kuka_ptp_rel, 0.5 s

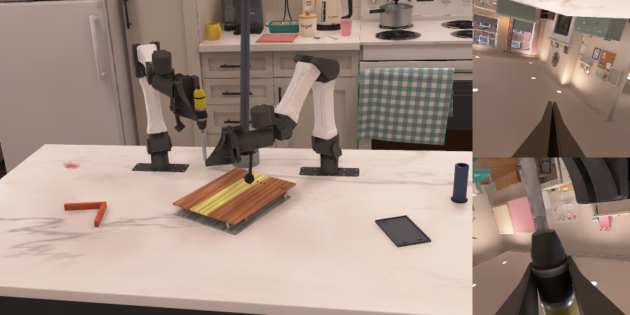R joints 28 -16 111 5 64 -4, 392 -45 1069, 58 80 -17, -81 59 1, 32. L joints 33 3 134 -41 56 -3, 390 -29 923, 38 -92 -9, 92 38 -1, 1. Camera 2036 417 1634, -90 -20 -38, -19 98 -6

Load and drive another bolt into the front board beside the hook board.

R: PTP_REL {A1 -1.01, A2 0.22, A3 -0.22, A4 -0.32, A5 -2.83, A6 -0.87}
R: GRIP(27.3)
L: PTP_REL {A1 -1.01, A2 0.93, A3 -0.57, A4 0.11, A5 -3.61, A6 -0.13}
L: GRIP(0.0)
